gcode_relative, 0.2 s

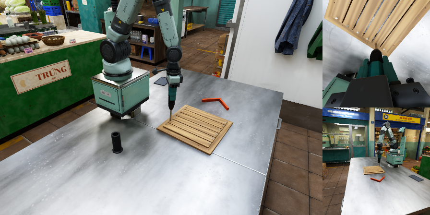R 302 34 180, 0 0 -100, 66 -75 0, 32. Camera 711 -725 649, -45 72 -53, 84 54 2

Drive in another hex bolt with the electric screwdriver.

G91 G1 X0.0 Y0.0 Z0.0 A0.0 B0.0 C0.0 S22.0
